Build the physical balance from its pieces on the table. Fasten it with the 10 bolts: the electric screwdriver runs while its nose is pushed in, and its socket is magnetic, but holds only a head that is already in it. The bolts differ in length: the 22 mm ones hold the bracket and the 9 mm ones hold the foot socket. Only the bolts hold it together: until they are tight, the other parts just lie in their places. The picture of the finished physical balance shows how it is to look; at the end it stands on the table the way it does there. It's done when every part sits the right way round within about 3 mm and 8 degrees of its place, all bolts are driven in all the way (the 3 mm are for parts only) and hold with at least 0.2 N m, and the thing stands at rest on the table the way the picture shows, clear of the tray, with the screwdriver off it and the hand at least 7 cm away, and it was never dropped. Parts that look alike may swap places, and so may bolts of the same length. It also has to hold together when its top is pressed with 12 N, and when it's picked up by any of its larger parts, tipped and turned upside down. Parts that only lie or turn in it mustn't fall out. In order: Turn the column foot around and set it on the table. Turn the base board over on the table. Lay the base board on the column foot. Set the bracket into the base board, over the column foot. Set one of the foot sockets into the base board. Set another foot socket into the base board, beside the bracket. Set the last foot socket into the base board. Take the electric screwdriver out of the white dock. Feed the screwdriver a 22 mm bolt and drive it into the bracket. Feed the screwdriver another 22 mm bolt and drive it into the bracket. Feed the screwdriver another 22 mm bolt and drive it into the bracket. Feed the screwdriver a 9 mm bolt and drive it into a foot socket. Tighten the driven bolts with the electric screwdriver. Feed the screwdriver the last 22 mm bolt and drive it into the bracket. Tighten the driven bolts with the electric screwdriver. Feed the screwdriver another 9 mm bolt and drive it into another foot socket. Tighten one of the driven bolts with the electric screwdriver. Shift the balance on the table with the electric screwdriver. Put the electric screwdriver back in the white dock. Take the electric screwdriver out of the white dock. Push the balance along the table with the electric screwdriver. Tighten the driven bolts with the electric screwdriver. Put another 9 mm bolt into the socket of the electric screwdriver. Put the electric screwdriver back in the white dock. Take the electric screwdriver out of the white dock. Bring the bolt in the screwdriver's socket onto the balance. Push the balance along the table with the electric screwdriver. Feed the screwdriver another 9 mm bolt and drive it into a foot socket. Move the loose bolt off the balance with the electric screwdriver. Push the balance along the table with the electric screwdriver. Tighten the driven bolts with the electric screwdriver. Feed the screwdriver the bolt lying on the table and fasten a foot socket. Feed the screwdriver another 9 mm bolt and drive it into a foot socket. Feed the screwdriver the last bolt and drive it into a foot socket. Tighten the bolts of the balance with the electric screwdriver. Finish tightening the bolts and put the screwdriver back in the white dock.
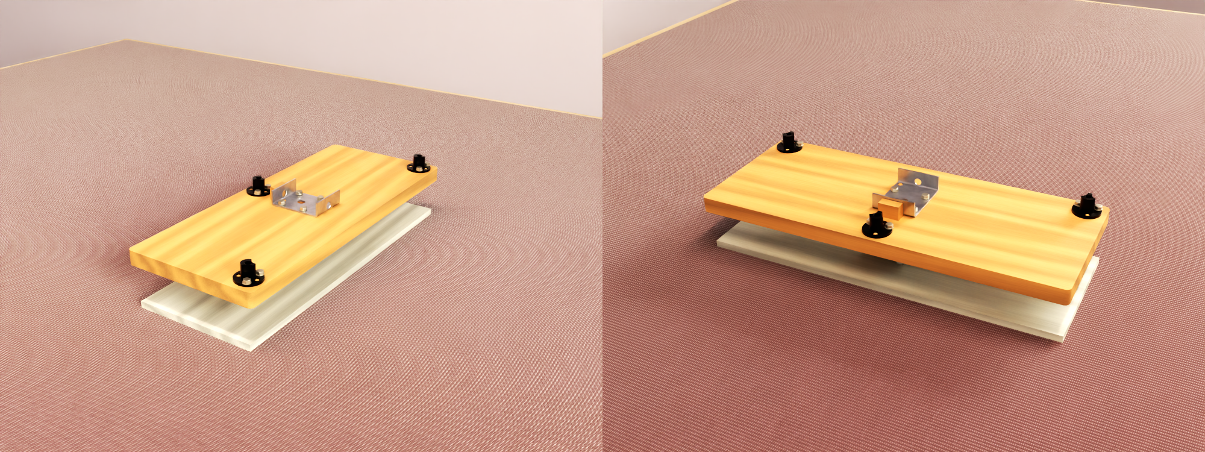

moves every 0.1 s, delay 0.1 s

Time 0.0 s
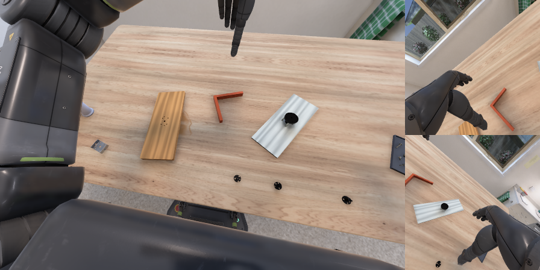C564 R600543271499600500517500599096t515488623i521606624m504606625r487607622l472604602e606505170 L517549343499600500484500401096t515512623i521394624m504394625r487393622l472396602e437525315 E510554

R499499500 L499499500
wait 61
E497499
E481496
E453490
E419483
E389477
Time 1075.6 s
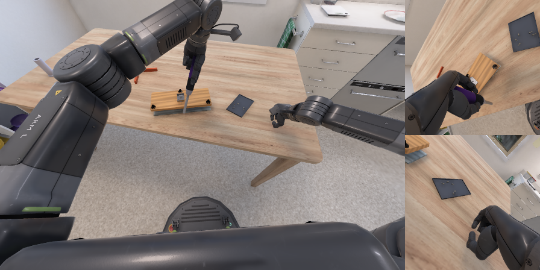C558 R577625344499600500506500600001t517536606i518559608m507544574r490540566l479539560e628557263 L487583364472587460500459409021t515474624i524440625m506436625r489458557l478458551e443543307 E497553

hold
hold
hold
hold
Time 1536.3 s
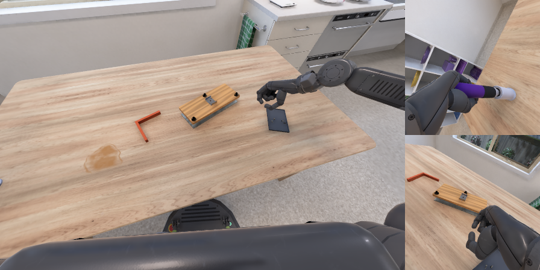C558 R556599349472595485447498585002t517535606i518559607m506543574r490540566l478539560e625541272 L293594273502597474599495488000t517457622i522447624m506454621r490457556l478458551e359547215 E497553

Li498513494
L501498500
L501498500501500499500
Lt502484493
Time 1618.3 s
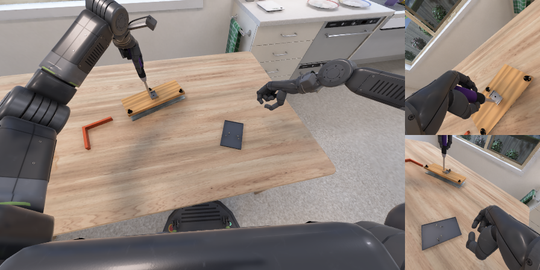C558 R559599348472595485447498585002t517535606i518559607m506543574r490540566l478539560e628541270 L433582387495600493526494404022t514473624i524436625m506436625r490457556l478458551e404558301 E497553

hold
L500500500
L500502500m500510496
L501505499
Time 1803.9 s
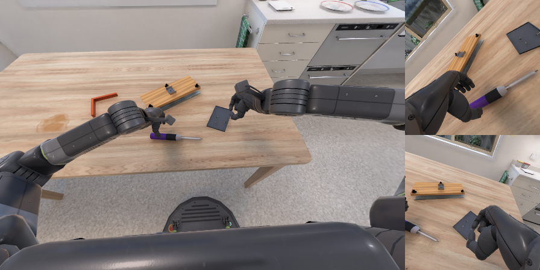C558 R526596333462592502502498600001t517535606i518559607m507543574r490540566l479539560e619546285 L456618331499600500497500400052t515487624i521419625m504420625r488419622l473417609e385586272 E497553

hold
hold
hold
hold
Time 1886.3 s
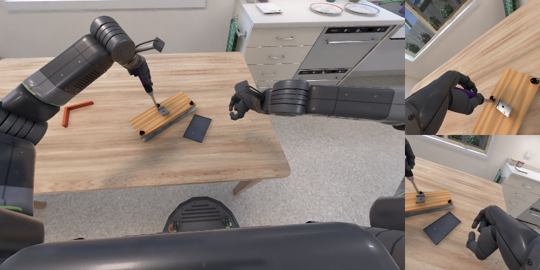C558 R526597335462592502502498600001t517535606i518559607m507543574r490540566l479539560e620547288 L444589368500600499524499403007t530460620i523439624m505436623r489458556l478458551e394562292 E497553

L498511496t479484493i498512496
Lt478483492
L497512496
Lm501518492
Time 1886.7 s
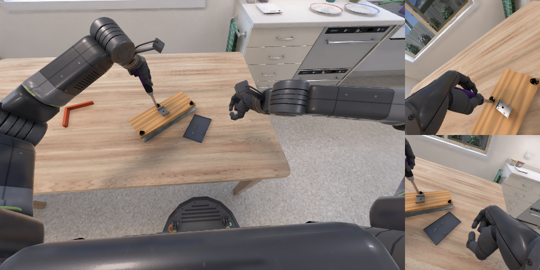C558 R526597335462592502502498600001t517535606i518559607m507543574r490540566l479539560e620547288 L444589368500600500523500403007t529460621i523439624m505436624r489458556l478458551e393562292 E497553

hold
Lt491480491m500514495
Li498511496
hold
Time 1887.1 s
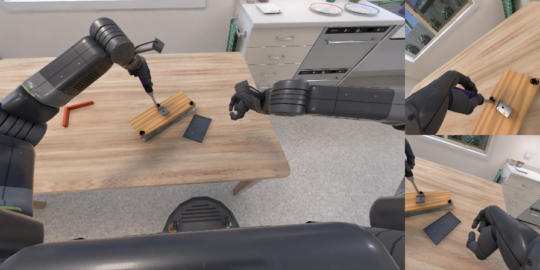C558 R526597335462592502502498600001t517535606i518559607m507543574r490540566l479539560e620547288 L444589368500600500523500403007t530459620i523439624m506435624r489458556l478458551e393562291 E497553

L498512497
hold
L498512497
hold
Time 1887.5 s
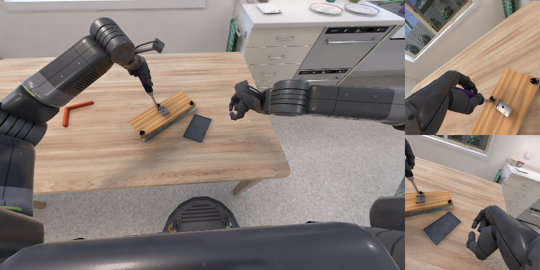C558 R526597335462592502502498600001t517535606i518559607m507543574r490540566l479539560e620547288 L444589368500600500523500403007t530459620i523439624m506435624r489458556l478458551e393562292 E497553

hold
hold
L498512496
hold
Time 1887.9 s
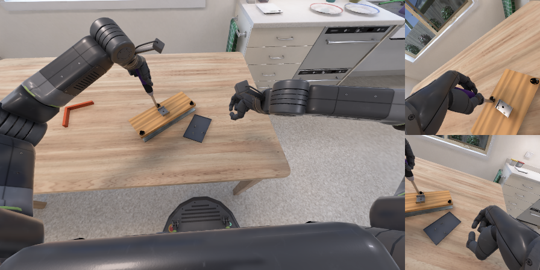C558 R526597335462592502502498600001t517535606i518559607m507543574r490540566l479539560e620547288 L444589368500600500523500403006t530459620i523439624m506435624r489458556l478458551e393562291 E497553

Lt490482492
L498513497
hold
L498512497
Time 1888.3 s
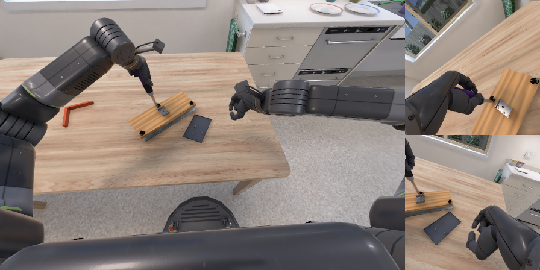C558 R526597335462592502502498600001t517535606i518559607m507543574r490540566l479539560e620547288 L444589367499600500523501403006t530459620i523439624m506435624r489458556l478458551e393562291 E497553

hold
hold
hold
hold
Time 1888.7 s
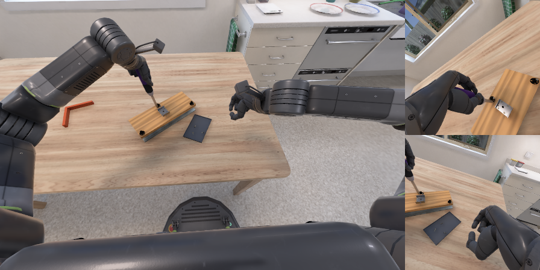C558 R526597335462592502502498600001t517535606i518559607m507543574r490540566l479539560e620547288 L444589367499600500523500403006t530459620i523439624m506435624r489458556l478458551e393562291 E497553

hold
hold
Lt490483493
L498509496t489485493i498510496m500513495
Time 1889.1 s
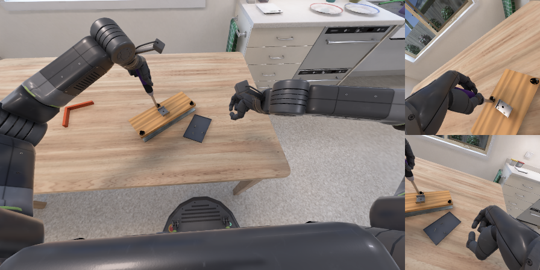C558 R526597335462592502502498600001t517535606i518559607m507543574r490540566l479539560e620547288 L444589367499600500523500403006t530459620i523439624m506435624r489458556l478458551e393562291 E497553

L498506496t489486495i499509497
L498503497t489487495m500512496
L498501497t489488495
L499501496i498509497
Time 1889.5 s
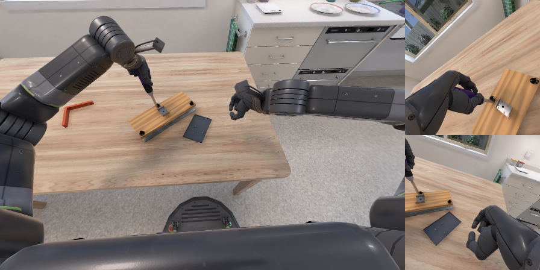C558 R526597335462592502502498600001t517535606i518559607m507543574r490540566l479539560e620547287 L444589367499600499523500403007t530459620i524439624m506435624r489458556l478458551e393562291 E497553

Li498508497
Lt489488496
Lt489489496
Lm500512496
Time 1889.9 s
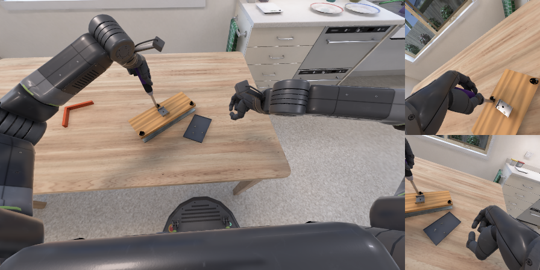C558 R526597335462592502502498600001t517535606i518559607m507543574r490540566l479539560e620546287 L444588366499600499523499403007t530459620i524439624m506435624r489458556l478458551e394562291 E497553

L498504498t495492497i499506498m500508497
Lt498498499i500502499m500503499r500500499
L499503498t500501500i500499500m500499500r500500499
Lt499501500i500499500m500498500r500499500
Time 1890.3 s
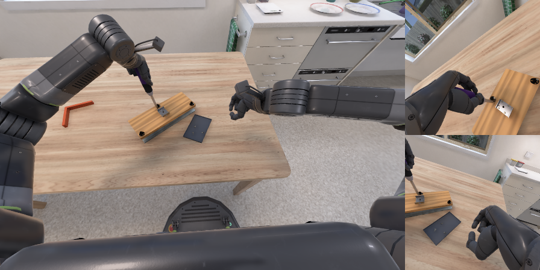C558 R526597335462592502502498600001t517535606i518559607m507543574r490540566l479539560e620546287 L444588367499600498524499403008t531460620i524438624m506434625r489458556l478458551e394562291 E497553

Lt498502500i500498500m500498500r500499500
Lt498503501i500498500m500498500r501500500
Lt495510502i499494500m500495500r501501502l500501501
Lt491515504i499492501r501500504l501502503
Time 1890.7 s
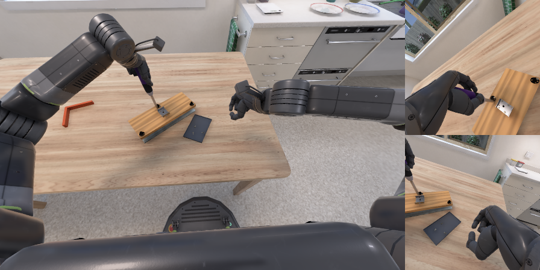C558 R526597335462592502502498600001t517535606i518559607m507543574r490540566l479539560e620547287 L444588366498600498524498403014t532463620i524435624m506431625r489458557l478458551e394561292 E497553

Lt489517504i500494501m500498501r501501505l501502506
Lt487514503i500498501m500501501r501501505l500500504
Lt485508500r501501509l500500502
Lt486504499r500500509l500500502
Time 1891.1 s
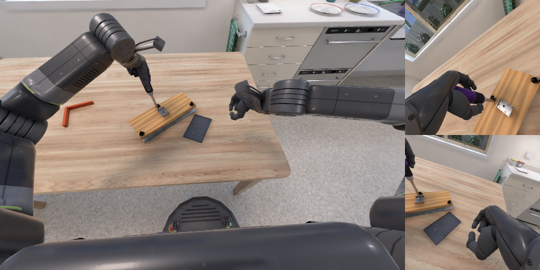C558 R526597335462592502502498600001t517535606i518559607m507543574r490540566l479539560e620547288 L444588367498600497524498403039t516483625i524429625m506429626r490460564l478460556e394561292 E497553

Lt490500499
Lt495498500r500499503
Lt499497500r500499501l500500501
Lt502496500
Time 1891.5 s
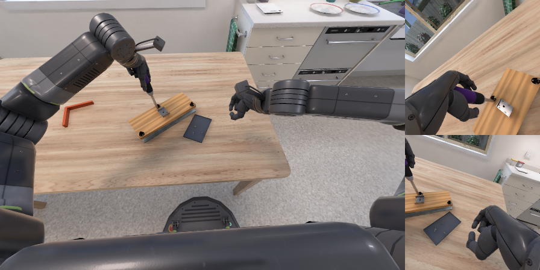C558 R526597335462592502502498600001t517535606i518559607m507543574r490540566l479539560e620547288 L444588367498600497524498403038t507483624i523429625m506429626r490460571l478460558e394561292 E497553

Lt504496500r500500498l501501501
Lt505496500
Lt504496500r500500497
Lt503497500r500500499
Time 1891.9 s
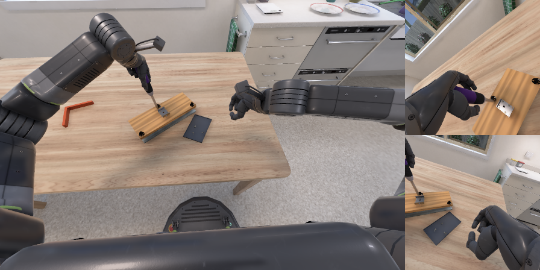C558 R526597335462592502502498600001t517535606i518559607m507543574r490540566l479539560e620547288 L444588367498600497524498403034t512478624i523429625m506429626r490460569l479461559e394561292 E497553

Lt503498500r500500499
Lt502498500r500500498
L500502498
L500501498r500500498
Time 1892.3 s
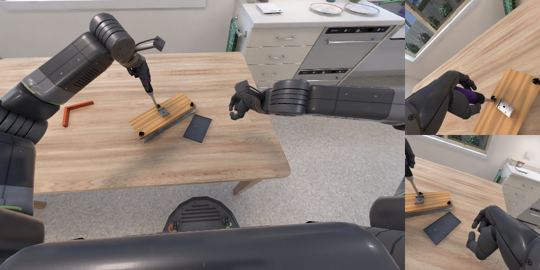C558 R526597335462592502502498600001t517535606i518559607m507543574r490540566l479539560e620547288 L444588367498600497524498403032t515476624i523429625m506429626r490460567l479461559e394561292 E497553

L501500501496501501500
L501500504494501503500t500501500r500499499
L501500504495500502500
L501501501497500501500r500499499
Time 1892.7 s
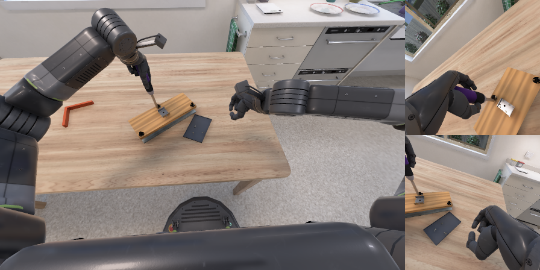C558 R526597335462592502502498600001t517535606i518559607m507543574r490540566l479539560e620547288 L444588368496600492523494403032t516477624i523429625m506429626r490460566l479461559e396560294 E497553

L500502499
L499503498r500500499
Lt499499500
L500503499
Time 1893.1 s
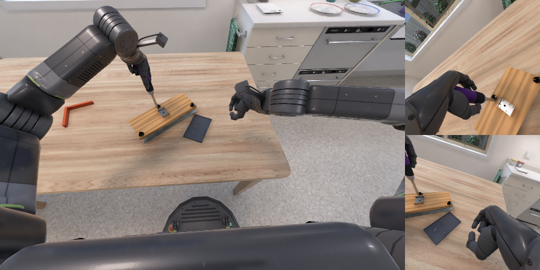C558 R526597335462592502502498600001t517535606i518559607m507543574r490540566l479539560e620547287 L444588368496600491524492403033t516477624i523429625m506429626r490459566l479461559e397560294 E497553

L500503499
hold
hold
hold
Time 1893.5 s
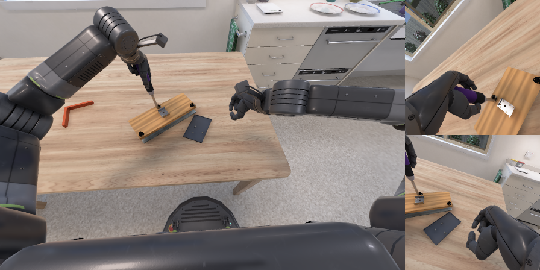C558 R526597335462592502502498600001t517535606i518559607m507543574r490540566l479539560e620547287 L444588368496600491524492403032t515477624i523429625m506429626r490460566l479461559e397560294 E497553

hold
Lt499500500
hold
Lr500501500
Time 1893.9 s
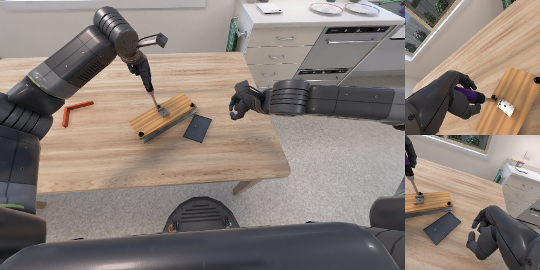C558 R526597335462592502502498600001t517535606i518559607m507543574r490540566l479539560e620547287 L444588368496600491523492403033t515477624i523429625m506429626r490460566l479461559e397560295 E497553

L500502498
Lt500499500i500501500
hold
L500502498t501500500i500505500m501506500
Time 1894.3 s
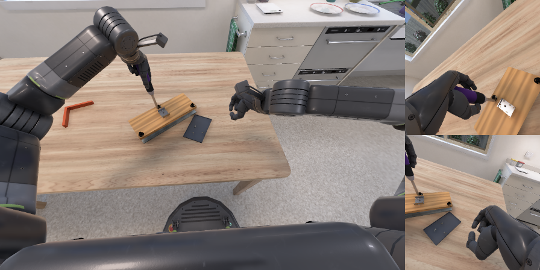C558 R526597335462592502502498600001t517535606i518559607m507543574r490540566l479539560e620547287 L444588368496600491524492403032t515477624i523430625m506429626r490460566l479461559e397560295 E497553

L500501497i500505500
Li500505500m500506500
Li500506500m500501500
Lt500491499i500504499m500505498r500499499
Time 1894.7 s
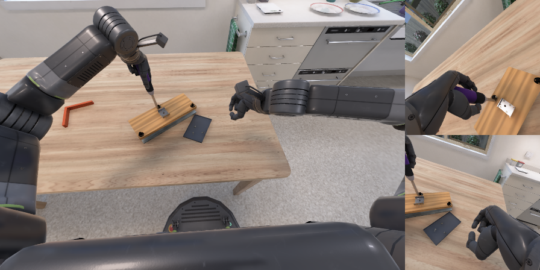C558 R526597335462592502502498600001t517535606i518559607m507543574r490540566l479539560e620547287 L444588367496600491523493403028t516478624i524434626m506434626r490460566l479461559e397560294 E497553

Lt501481495i499508497m500509496r500500497l500500498
Lt502474492i498512495m499513494l501500497
Lt501477493r500500497
Lr500500497l501499497
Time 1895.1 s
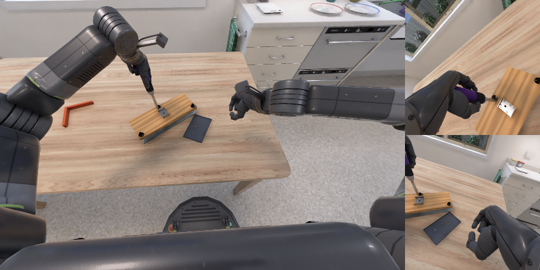C558 R526597335462592502502498600001t517535606i518559607m507543574r490540566l479539560e620547287 L445588367496600491523493403023t516473624i524435625m506435625r490460564l479461557e397560294 E497553

Lr500500497
Lr500500497l500500498
Lr500500497l500500498e510526502
Ll500500498
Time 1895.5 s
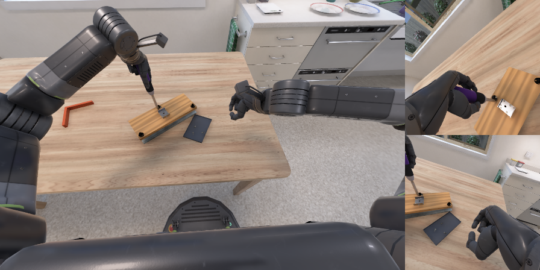C558 R526597335462592502502498600001t517535606i518559607m507543574r490540566l479539560e620547287 L445588367496600491523492403023t516474624i524436625m506436625r490460561l479460554e397560294 E497553

Lr500499497l500499498
L497501499500500499500l500499498
L494502499500500497500r500499497
L490501499499500494500l500499499
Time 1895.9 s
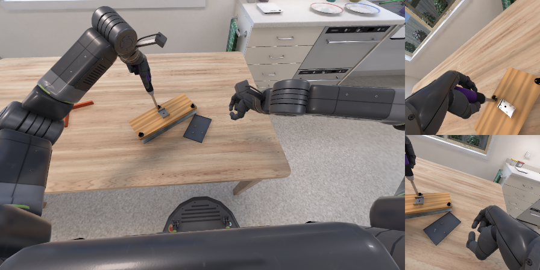C558 R526597335462592502502498600001t517535606i518559607m507543574r490540566l479539560e620546287 L444588367497600491523492403023t516474624i524436625m506436625r490460559l478459552e399566295 E497553

L486501500499500492500r500499498
L483502500499500490500l500499499
L483502500499500489500
L483502500499500489500m500511496r500499499
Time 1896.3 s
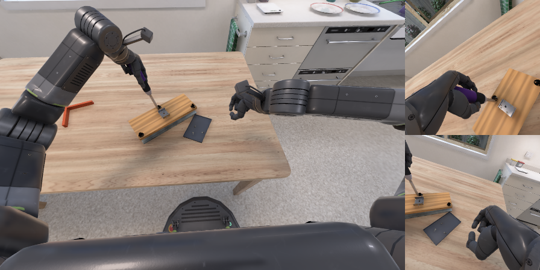C558 R526597335462592502502498600001t517535606i518559607m507543574r490540566l479539560e620546287 L439588367509599490522489403023t516474624i524436625m506436625r490459558l478458551e396568291 E497553

L483503500499500490500
L483503500499500490500r500499499
L484504501499500489500
L485504501499500490500t500477492
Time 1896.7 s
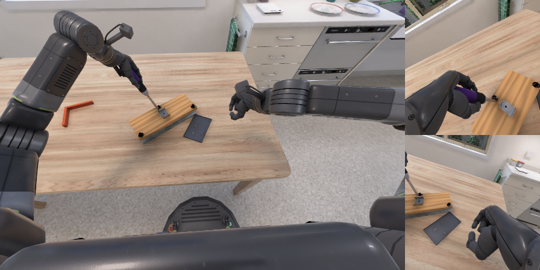C558 R526597335462592502502498600001t517535606i518559607m507543574r490540566l479539560e620546287 L434589368524596489520484403023t516474624i524436625m506436625r490459557l478458551e391570287 E497553

L486504500499500491500r500499499
L489501500500499493500
L493497499500500496500
L496491499r500499499
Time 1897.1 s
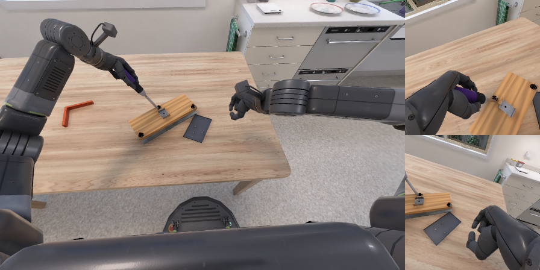C558 R526597335462592502502498600001t517535606i518559607m507543574r490540566l479539560e620546287 L429591368536593488518481404023t516474624i524436625m506436625r490458557l478458551e388572283 E497553

L498485499
L499481500
L500482499
L500487499
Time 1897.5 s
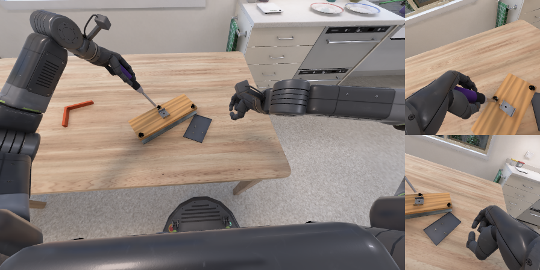C558 R526597334462592502502498600001t517535606i518559607m507543574r490540566l479539560e620546287 L428585368536592488517481403023t515474624i524436625m506436625r490458557l478458551e388570284 E497553

L500492499
L500495499
hold
hold
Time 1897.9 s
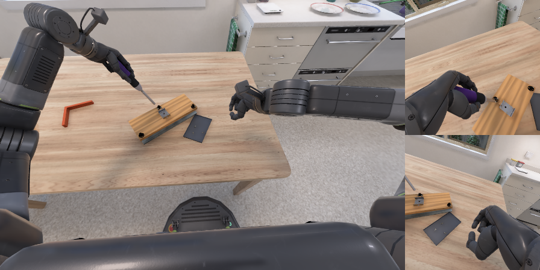C558 R526597335462592502502498600001t517535606i518559607m507543574r490540566l479539560e620546287 L428583368536593488517481403023t515474624i524436625m506436625r490458557l478458551e388569284 E497553

hold
hold
hold
hold
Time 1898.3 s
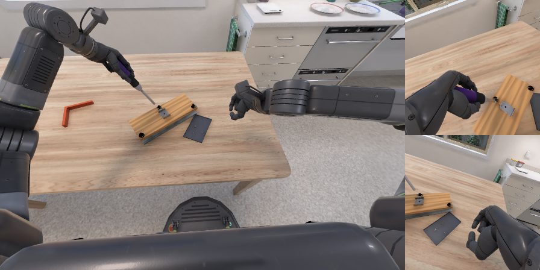C558 R526597335462592502502498600001t517535606i518559607m507543574r490540566l479539560e620546287 L428583368536593488517481403023t515474624i524436625m506436625r490458557l478458551e388569284 E497553

hold
hold
hold
hold
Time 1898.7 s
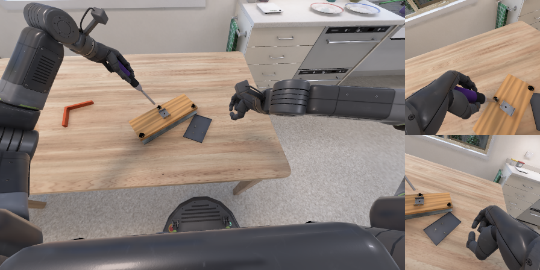C558 R526597335462592502502498600001t517535606i518559607m507543574r490540566l479539560e620546287 L428583368536593488517481403023t515474624i524436625m506436625r490458557l478458551e388569284 E497553

hold
hold
hold
hold
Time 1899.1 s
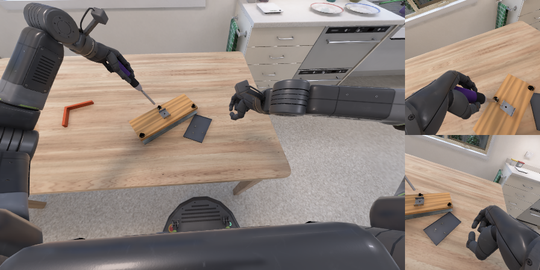C558 R526597335462592502502498600001t517535606i518559607m507543574r490540566l479539560e620546287 L428583368536593488517481403023t515474624i524436625m506436625r490458557l478458551e388569284 E497553

hold
hold
hold
hold
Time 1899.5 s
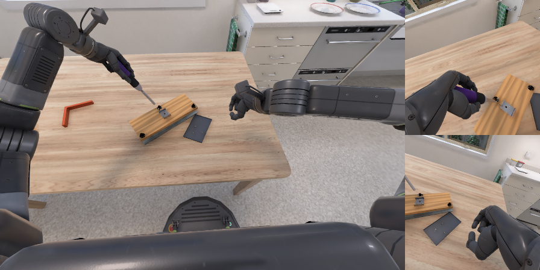C558 R526597335462592502502498600001t517535606i518559607m507543574r490540566l479539560e620546287 L428583368536593488517481403023t515474624i524436625m506436625r490458557l478458551e388569284 E497553

hold
hold
hold
hold
